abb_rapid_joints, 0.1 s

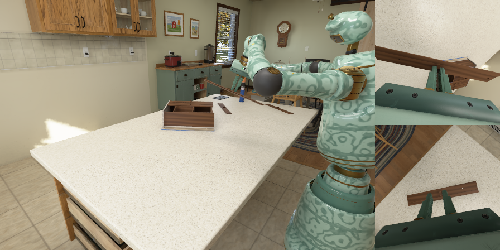R joints 103 57 -98 58 -148 121 83, 529 -587 893, -24 -35 -91, -83 56 0, 24. L joints 105 57 -66 117 129 -126 -147, 513 265 1055, 37 0 -93, 86 37 35, 7. Torso joints 235. Base. Camera 66 1185 1240, 58 -73 -35, -78 -62 0
T_ROB_R: MoveAbsJ [103.2,57.1,-98.2,58.0,-148.0,121.5,82.8], vmax, fine, tool0;
T_ROB_R: g_MoveTo 24.4;
T_ROB_L: MoveAbsJ [105.0,56.9,-66.1,117.0,128.7,-126.3,-146.5], vmax, fine, tool0;
T_ROB_L: g_MoveTo 6.6;
Set_torso [235.0];
Set_base [0.0,0.0,0.0];

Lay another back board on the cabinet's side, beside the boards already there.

T_ROB_R: MoveAbsJ [102.6,57.1,-97.9,57.8,-147.8,120.8,83.2], vmax, fine, tool0;
T_ROB_L: g_MoveTo 0.5;
Set_base [0.1,-0.1,0.0];
